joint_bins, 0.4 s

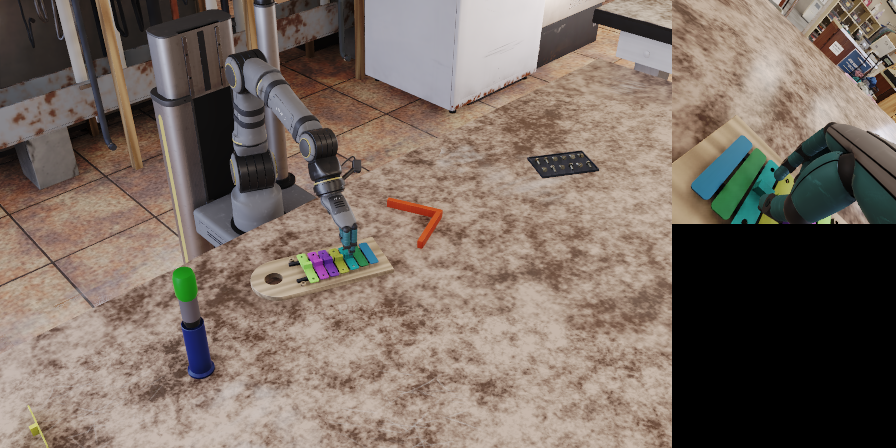R joints 24 -5 16 110 -8 38 19, 486 -61 47, 1 4 -100, 93 -36 0, 9, tips 13 24 104, 13 54 105, 6 36 62. Torso joints 260. Base. Camera 1413 -851 967, -63 52 -58, 65 76 -3

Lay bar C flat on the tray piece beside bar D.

117 109 93 149 224 131 42 31 128 128 128 128 128 128 128 128 128 128 128 128 128
